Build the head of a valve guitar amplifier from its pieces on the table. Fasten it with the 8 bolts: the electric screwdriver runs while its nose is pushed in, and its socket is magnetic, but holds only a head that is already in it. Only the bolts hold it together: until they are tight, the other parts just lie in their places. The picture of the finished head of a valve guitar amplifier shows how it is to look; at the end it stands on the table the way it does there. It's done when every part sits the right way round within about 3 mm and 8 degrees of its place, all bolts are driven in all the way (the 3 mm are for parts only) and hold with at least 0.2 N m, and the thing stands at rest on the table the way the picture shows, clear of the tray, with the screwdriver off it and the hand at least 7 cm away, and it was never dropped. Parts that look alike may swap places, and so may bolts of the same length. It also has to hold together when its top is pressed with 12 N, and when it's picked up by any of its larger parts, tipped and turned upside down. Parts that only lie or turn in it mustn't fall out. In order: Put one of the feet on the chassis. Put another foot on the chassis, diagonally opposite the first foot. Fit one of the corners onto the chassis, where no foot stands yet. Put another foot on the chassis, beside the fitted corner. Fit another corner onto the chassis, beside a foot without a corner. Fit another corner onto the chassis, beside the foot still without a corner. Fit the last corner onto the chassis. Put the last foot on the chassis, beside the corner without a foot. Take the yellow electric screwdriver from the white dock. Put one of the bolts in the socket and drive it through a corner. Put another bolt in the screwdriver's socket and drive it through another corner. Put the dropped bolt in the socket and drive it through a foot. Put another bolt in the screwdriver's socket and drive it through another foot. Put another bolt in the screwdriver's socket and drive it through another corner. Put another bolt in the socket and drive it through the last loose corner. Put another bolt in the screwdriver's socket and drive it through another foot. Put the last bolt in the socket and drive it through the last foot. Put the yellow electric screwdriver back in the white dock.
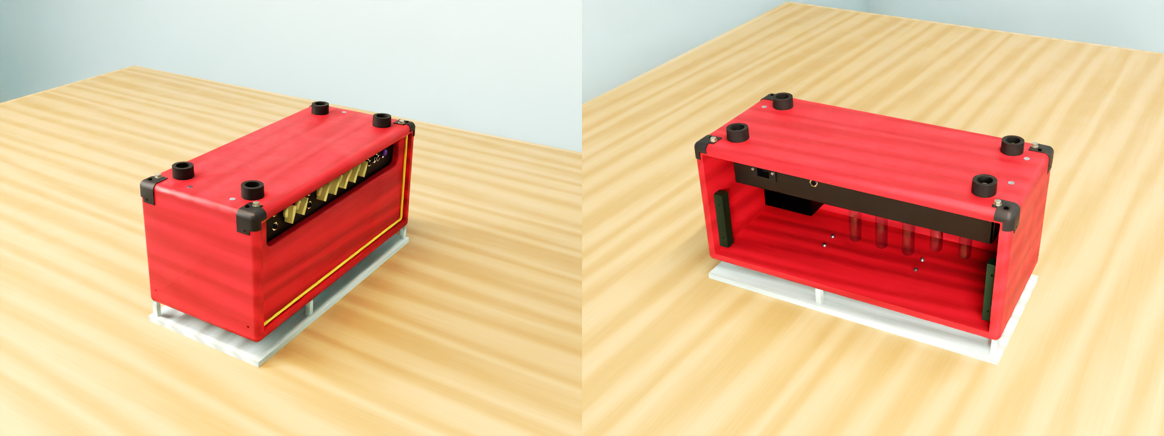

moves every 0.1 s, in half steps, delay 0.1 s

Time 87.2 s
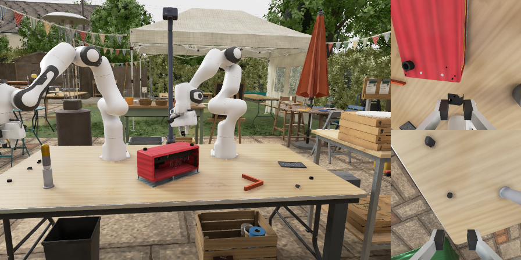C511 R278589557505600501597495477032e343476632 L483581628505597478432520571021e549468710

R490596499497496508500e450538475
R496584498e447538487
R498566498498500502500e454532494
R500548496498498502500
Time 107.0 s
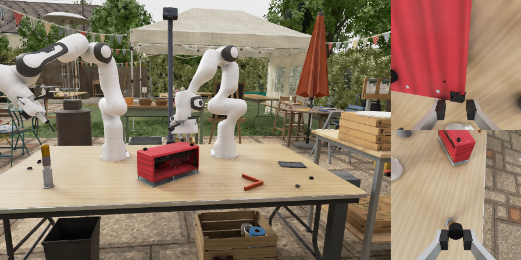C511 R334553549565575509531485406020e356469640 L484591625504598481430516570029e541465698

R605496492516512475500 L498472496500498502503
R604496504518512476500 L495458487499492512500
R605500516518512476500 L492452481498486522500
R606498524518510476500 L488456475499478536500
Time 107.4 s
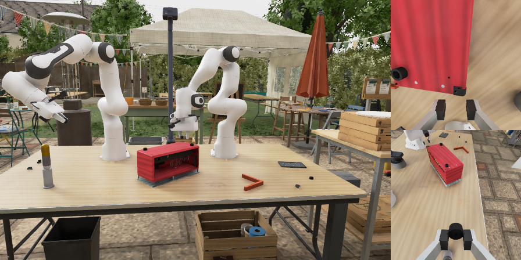C511 R357552547578561511520493402020e360468640 L483585624501598481428514568032e545466703

R603500532518510476500 L487466471500470546500
R603498540520510478500 L487472469501468550500
R600498546520508478500 L487472469503468551500
R592498545520506478500 L489476469507470551500
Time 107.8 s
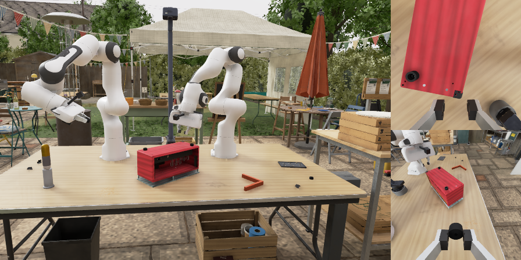C511 R380551554588546512512505401020e367466645 L481577618474594478415489552032e553466702

R582498542520506478500 L491478469509472549500
R577498537518506480500 L491484469512476543500
R573500535518506482500 L491486469514478542500
R575502535518504482500e527500513 L489486471516480542500e550514418
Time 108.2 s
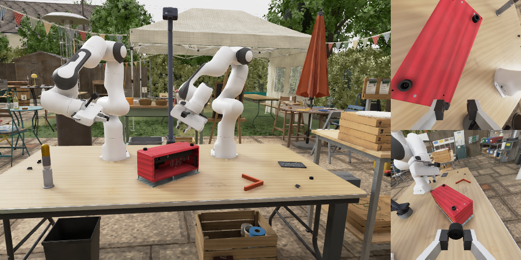C511 R398551563594530514509517402020e373465650 L479572611447581476417455532032e563465688

R578504542518502480500 L489484471520480544500
R582504546518502480500 L485482466524480546500
R588502549518502482500 L483480464527482551500e516508483
R594504549516502483500 L485478464529486553500
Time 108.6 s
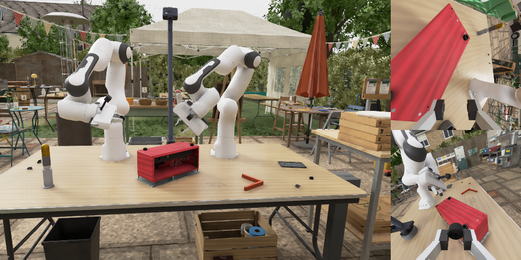C511 R415551572598514514509529405020e378465653 L477568605426563476433427512032e572468676

R594506545513502487500 L485474464529488553500
R591510539511500489500 L485472466531490553500
R585518536507500493500 L485474468533494553500e496504474
R575522533505502494500 L485476468533498551500
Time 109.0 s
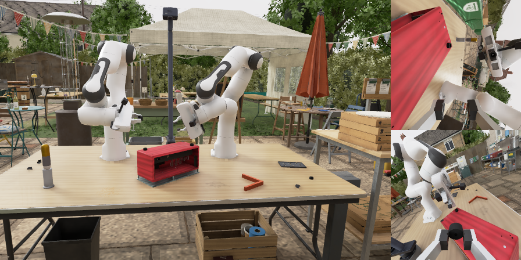C511 R435552581599503515512538408020e383465657 L473564597409536479466407488032e573469672

R560520522504502496500 L481476468532502545500
R545514510 L479478470528502539500e442494472
R530508505 L474480475521502530500
R518504502 L472484481512504519500
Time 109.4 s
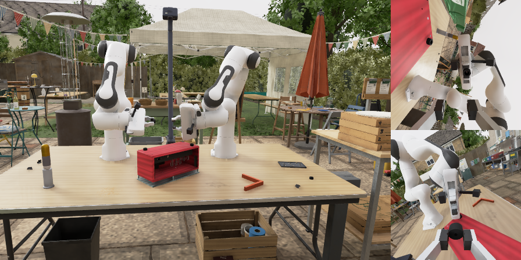C511 R448556586599500514513540409020e384465656 L469559591402508483498406465032e565469665

R508504501500500500500 L477488490505504509500
R506502501 L486494495
L494500497500498502500e494500497
L496500502
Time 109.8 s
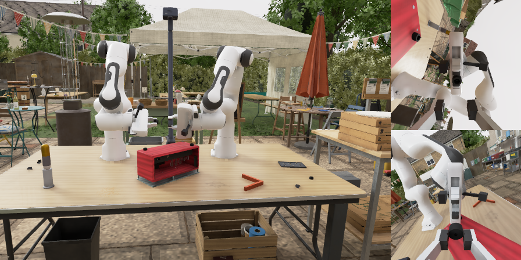C511 R451557586599500514513540409020e384466655 L465557588401500485506409460032e555468664

L498500502500500500500
hold
hold
hold
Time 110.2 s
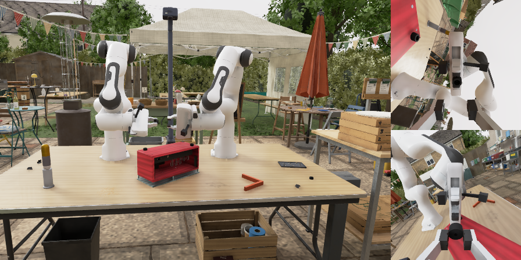C511 R451557586599500514513540409020e384466655 L464557588401500484506409460032e555468664

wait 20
L494500499e498502496
L486500497e497502492
L476498494e506506480
L467496491500500502500
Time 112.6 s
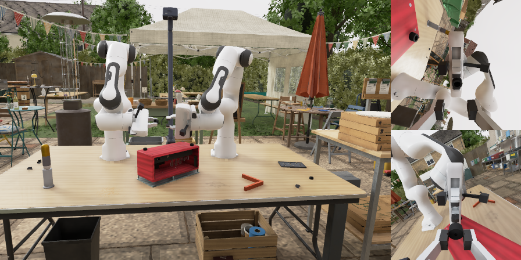C511 R451557586599500514513540409020e384466655 L462557587401500485506409460032e555468663

L465494491
L468496495
L476498498
L482502498
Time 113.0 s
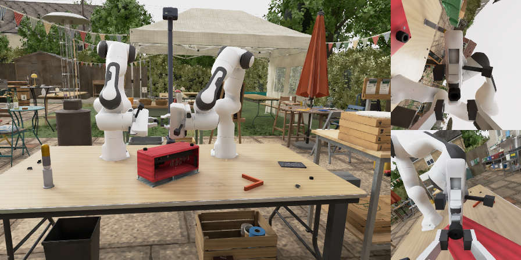C511 R451557586599500514513540409020e384465655 L455556586401499485507409460032e556470658

L490502497
L494502497
hold
hold
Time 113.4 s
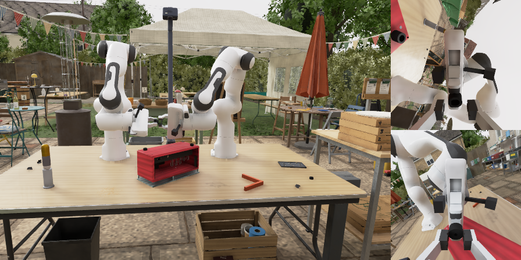C511 R451557586599500514513540409020e384465655 L453557585401499485507409460032e557471655

hold
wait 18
L498500502502498500500
L494500501
L494500501
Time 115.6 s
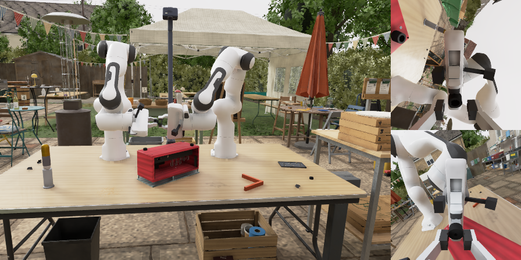C511 R451557586599500514513540409020e384466655 L453556585401499484507409459032e557471655

L496500500
hold
hold
hold
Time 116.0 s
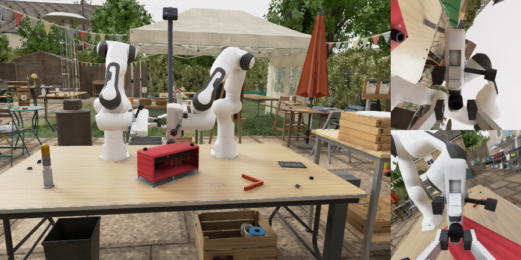C511 R451557586599500514513540409020e384466655 L452557586401499484508409459032e557471655

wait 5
L500500500500500500497
hold
hold
L500500500500500500497
L500500500500500500497
L500500500500500500497
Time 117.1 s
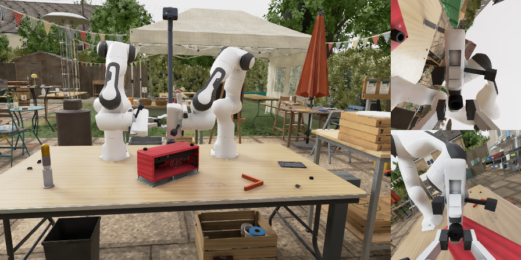C511 R451557586599500514513540409020e384466655 L452557586401499484508409459028e557471655

L500500500500500500497
L500500500500500500497
L500500500500500500497
L500500500500500500497
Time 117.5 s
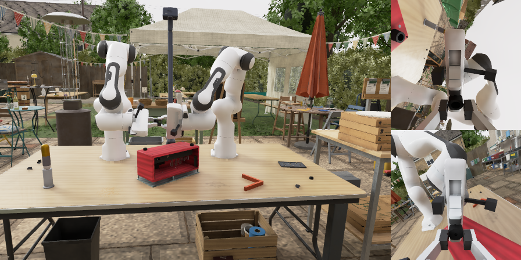C511 R451557586599500514513540409020e384466655 L452557586401499484508409459022e557471655

L500500500500500500497
hold
L500500500500500500497
hold
L500500500500500500497
hold
hold
hold
R500500500500500500512
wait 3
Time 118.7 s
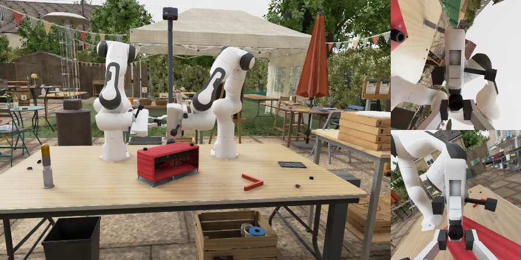C511 R451557586599500514513540409031e384466655 L452557586401499484508409459020e557471655

hold
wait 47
R492500499 L506500501
R480500498 L520500504
R464498495 L531502511499500492500e488482541
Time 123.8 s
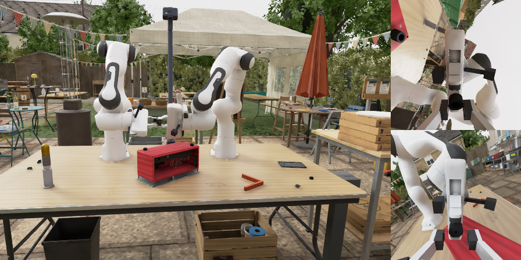C511 R450557586599500514513540409032e384465655 L453556586401499484508409459020e557471655

R453494491 L536510522496502480500e503482549
R443492490 L538518528495502467500
R429476491502500502500 L540522528494502455500e564500526
R416462492504500504500e515500536 L535524531491506443500
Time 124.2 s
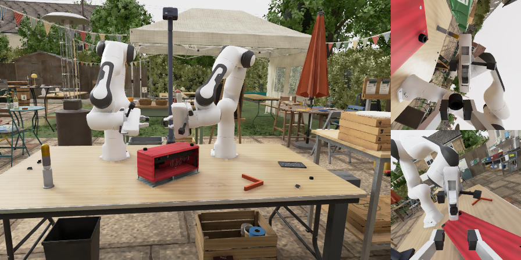C511 R439555585599500514513540409032e383465656 L461560590403517484491408461020e559468663

R409464483505498509500 L533524535490508437500
R404478473507498511500 L530524539490510437500
R403488465511500513500 L527522537490512437500
R405492461512500517500 L525522535492512439500e468482559
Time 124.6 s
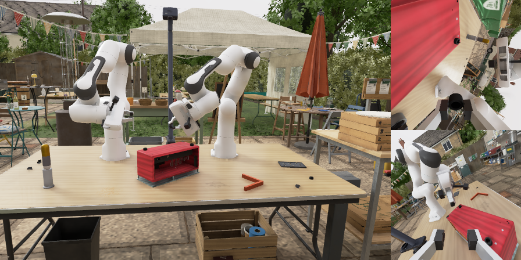C511 R419549580599506514509545411032e383465660 L468565598419557488449420469020e568468669

R411496463512500519500 L523522534493512443500e453480572
R417496468514502521500 L523524534495514445500e453486570
R417498466516504524500 L525522535497516445500e458492562
R407500461518504526500 L528528539500516442500
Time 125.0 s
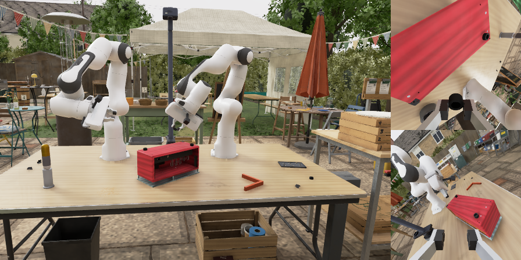C511 R400548573597519514501555417032e378465655 L473569606448585492417448479020e560465683

R402504456519506528500 L530532539502518442500
R398506456517506528500 L531532535501518444500
R398508456517508530500 L525534529502514454500
R396508454517510530500 L518538524503510468500
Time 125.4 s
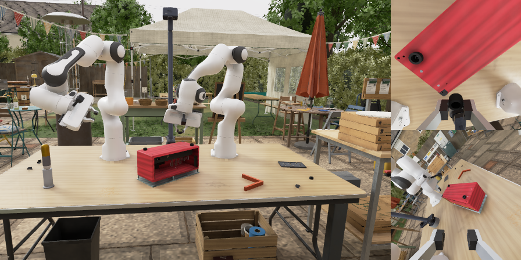C511 R379549564592536513485565425032e371465650 L479576613487599497401487490020e553464690

R400504458517510530500 L510536517502506482500
R401506468517510528500 L503526508
R399504484517512528500 L498516504
R394504500515514530500 L500508502
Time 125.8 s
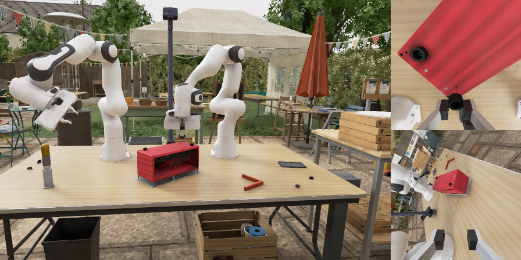C511 R357550557584553512466569436032e363467645 L481583616499600499400499493020e548464687

R394500516513514529500 L500504500
R399502531513514527500
R403502543513516527500 L500500500
R408500554513518529500
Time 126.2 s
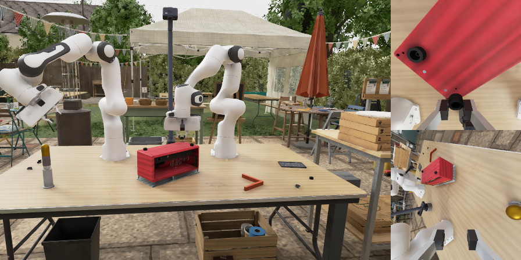C511 R335550561573568510445566449032e360467645 L481584617499600499400499493020e548464686

R416500562513518529500
R421500569513518527500
R421502571511518527500
R415502568509518529500
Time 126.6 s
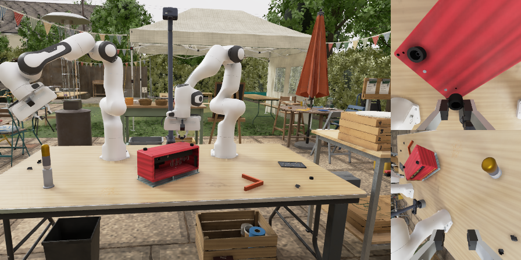C511 R317550575559580508426558464032e363466651 L481584617499600499400499493020e548464686

R413504566509518529500e517496514
R411504566509520529500
R414514564507520527500
R418528558505522527500
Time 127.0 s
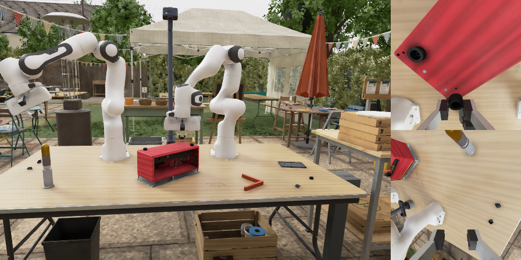C511 R298551589542590506412543480032e366465655 L481584617499600499400499493020e548464686

R429548549505522529500
R438568538505522529500
R451586525503522526500
R466598515502522526500
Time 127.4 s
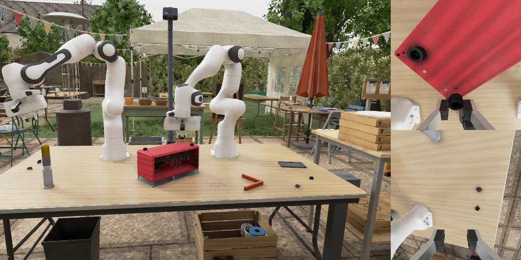C511 R283563599525597503403525497032e365465656 L481584617499600499400499493020e548464686

R479604506500520526500
R482608498500518522500
R482610496498516518500
R484610498498512516500
